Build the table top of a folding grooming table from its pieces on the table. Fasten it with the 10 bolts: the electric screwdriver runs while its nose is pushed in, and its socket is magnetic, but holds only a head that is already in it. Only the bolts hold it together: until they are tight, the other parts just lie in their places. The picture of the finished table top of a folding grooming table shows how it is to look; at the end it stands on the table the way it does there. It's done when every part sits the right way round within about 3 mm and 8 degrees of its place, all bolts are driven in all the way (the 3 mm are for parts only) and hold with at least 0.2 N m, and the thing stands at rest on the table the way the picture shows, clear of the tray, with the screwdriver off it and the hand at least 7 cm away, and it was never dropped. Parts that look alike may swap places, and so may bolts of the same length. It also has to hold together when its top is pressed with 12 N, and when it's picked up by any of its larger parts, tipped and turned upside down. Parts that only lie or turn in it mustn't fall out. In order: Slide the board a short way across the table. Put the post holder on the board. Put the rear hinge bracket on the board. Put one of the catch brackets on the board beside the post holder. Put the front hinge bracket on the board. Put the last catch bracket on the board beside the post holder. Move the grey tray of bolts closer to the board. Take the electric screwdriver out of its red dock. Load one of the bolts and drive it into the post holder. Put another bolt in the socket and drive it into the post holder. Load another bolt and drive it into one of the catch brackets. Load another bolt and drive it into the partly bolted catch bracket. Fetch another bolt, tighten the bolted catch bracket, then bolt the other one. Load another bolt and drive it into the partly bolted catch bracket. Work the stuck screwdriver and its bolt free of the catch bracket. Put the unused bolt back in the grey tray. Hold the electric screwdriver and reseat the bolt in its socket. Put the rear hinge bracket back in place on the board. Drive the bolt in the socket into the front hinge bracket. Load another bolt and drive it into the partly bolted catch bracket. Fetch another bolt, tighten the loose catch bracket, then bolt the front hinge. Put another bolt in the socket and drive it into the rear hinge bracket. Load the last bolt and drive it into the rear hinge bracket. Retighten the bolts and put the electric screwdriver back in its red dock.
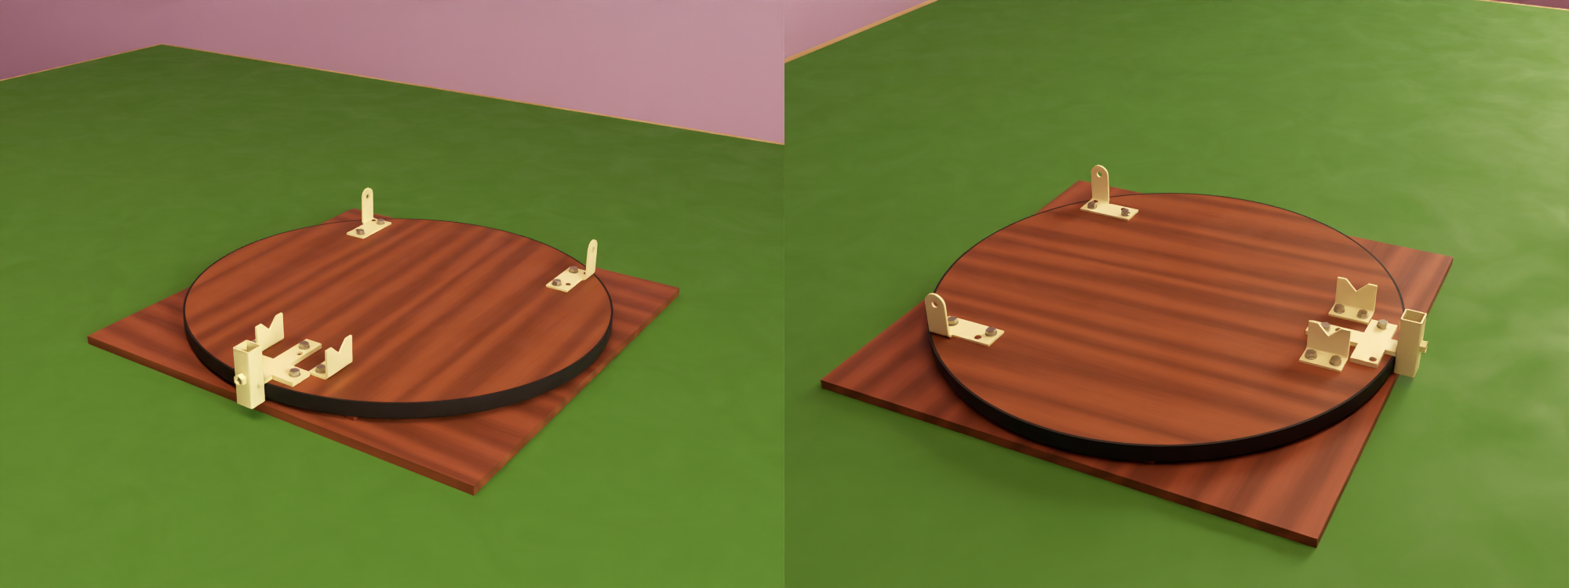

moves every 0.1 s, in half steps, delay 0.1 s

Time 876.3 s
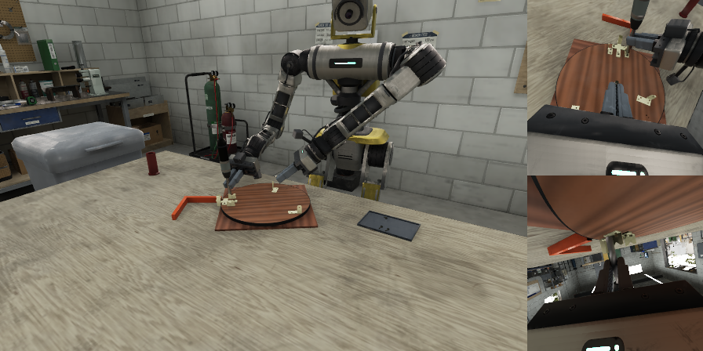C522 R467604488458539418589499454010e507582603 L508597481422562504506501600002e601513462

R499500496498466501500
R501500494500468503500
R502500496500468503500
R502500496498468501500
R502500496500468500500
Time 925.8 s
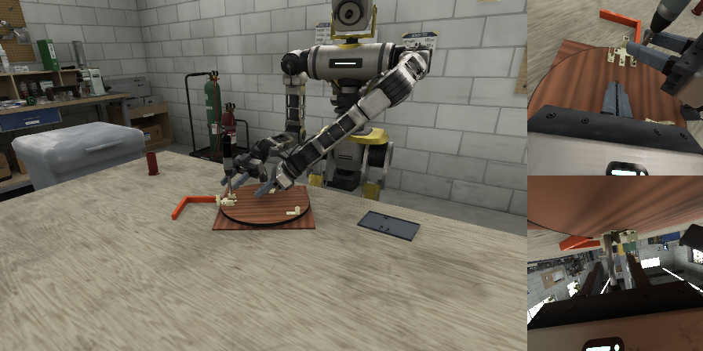C522 R466604488439535429576501435043e533588591 L490610481422562504506501600002e587528471

hold
hold
hold
hold
hold
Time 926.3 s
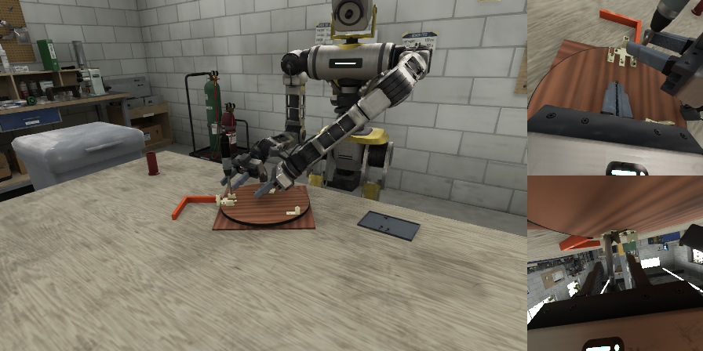C522 R466604488439535429576501435043e533588591 L490610481422562504506501600002e587528471

hold
hold
hold
hold
hold
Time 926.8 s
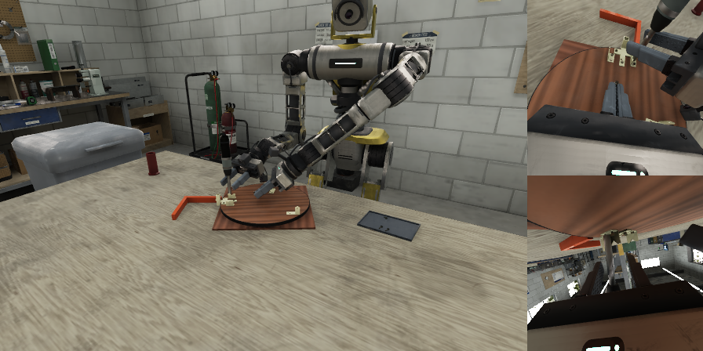C522 R466604488439535429576501435043e533588591 L490610481422562504506501600002e587528471

hold
hold
hold
R498500501498500501495
R500500503496500501500
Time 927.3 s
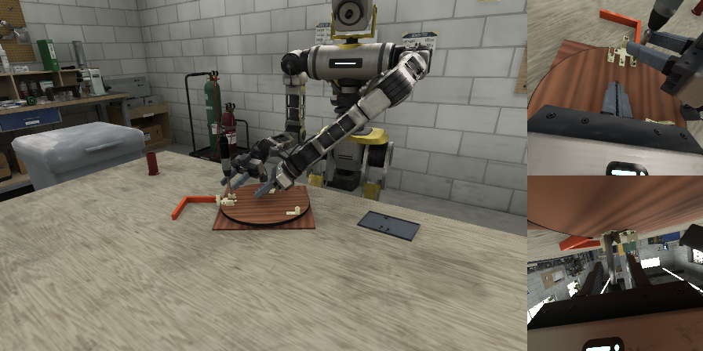C522 R466604488439535429576501435043e533588591 L490610481422562504506501600002e587528471

R499502506490500500486
R499502506483500500500
R498502507480500500485
R498502507484500502500
R501502504488500501500
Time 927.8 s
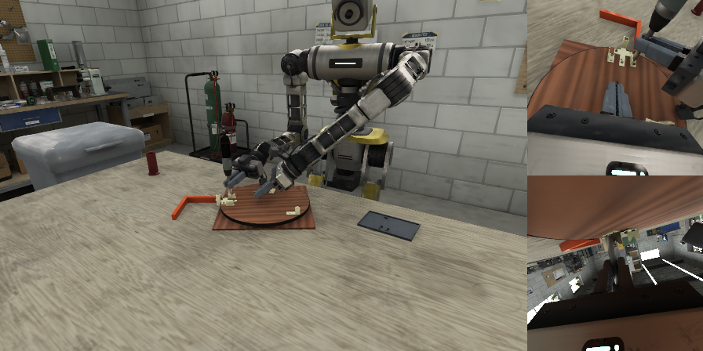C522 R466604490439526426576494435011e536588593 L490610481422562504506501600002e587528471

hold
hold
R501502502502500499495
R501502502502500499495
R501502502500500500495
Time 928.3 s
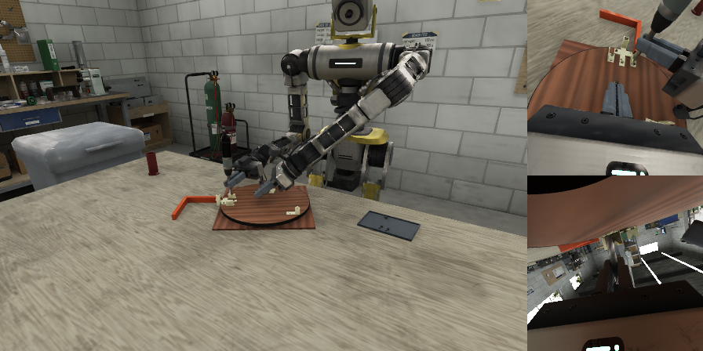C522 R466604490438522424576492436011e538588593 L490610480422562504506501600002e587528471

hold
R500502500
R500502500500494497500
R500500500499488498500
R500500500500482500500
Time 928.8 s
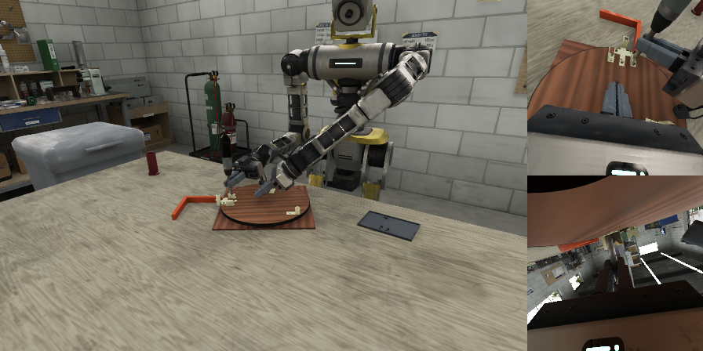C522 R466604490440522423577491437010e536588594 L490610481422562504506501600002e587528471

R502500499500476500500
R502500499500470500500
R502502499500468500500
R502502499500468500500
R500502500500466500500
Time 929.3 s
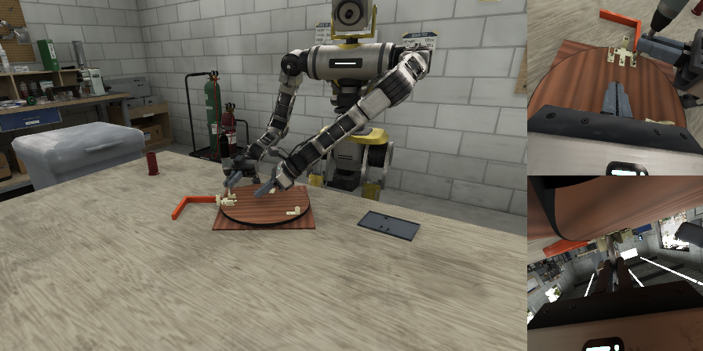C522 R466604490459522411590491457010e512583606 L490610481422562504506501600002e587528471

R500502500500466500500
R500502500501468502500
R502502499501470502500
R501502502501470502500
R501502502501466502500
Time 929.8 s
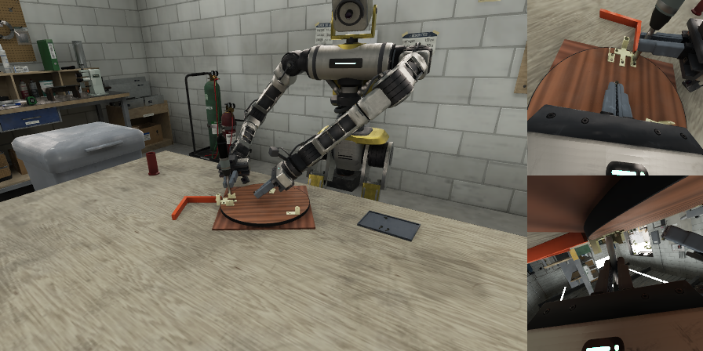C522 R467604489488522403599491486010e487569609 L490610480422562504506501600002e587528471

R500502500501468502500
R498502501503468500500
R498502501501468502500
R497502502502468503500
R497502502502468503500
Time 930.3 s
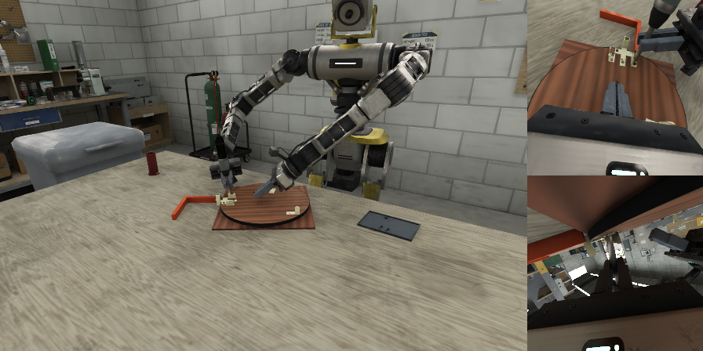C522 R467604489519521404598490517010e473557602 L490610480422562504506501600002e587528471

R497502502501468504500
R496502501501468504500
R496502501501470504500
R494500499501470504500
R494502499499470506500
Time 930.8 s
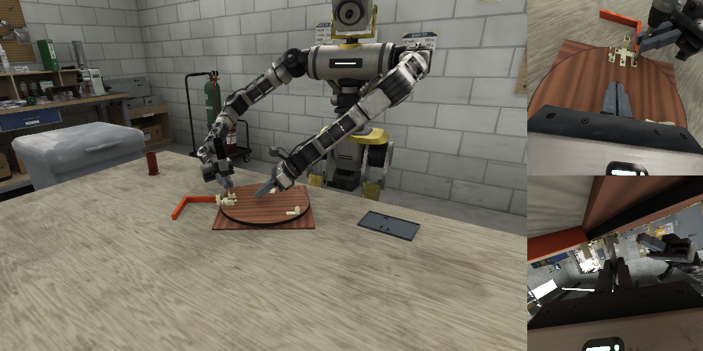C522 R468604490548521415588489546010e469554591 L490610480422562504506501600002e587528471

R496502498499470506500
R496502498501470504500
R496500498499474506500
R494498499499480506500
R493496498499486506500
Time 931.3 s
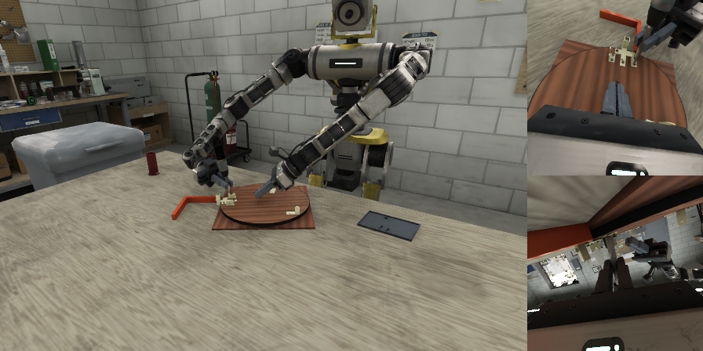C522 R468604490570521431572489569011e471555573 L490610480422562504506501600002e587528471

R495492496498492504500
R495490496
hold
R495488496
hold
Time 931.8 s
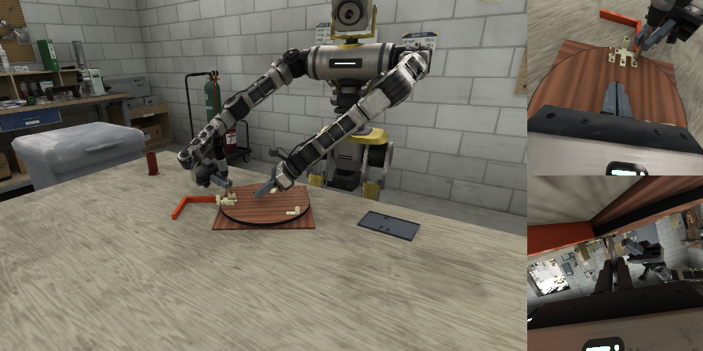C522 R468604490574523437566490574011e472554568 L490610481422562504506501600002e587528471

hold
hold
hold
hold
hold
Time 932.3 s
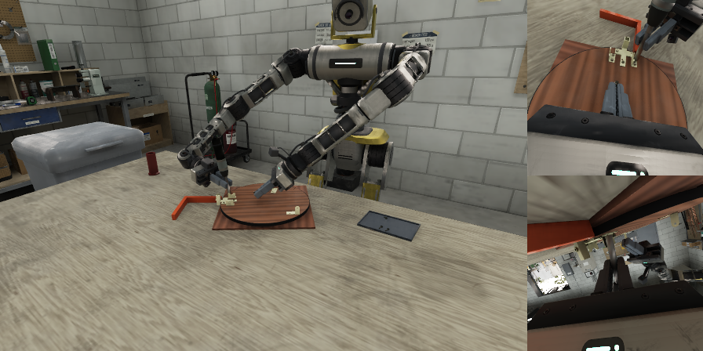C522 R468604490574523437567490574011e472554568 L490610480422562504506501600002e587528471

hold
hold
hold
hold
hold
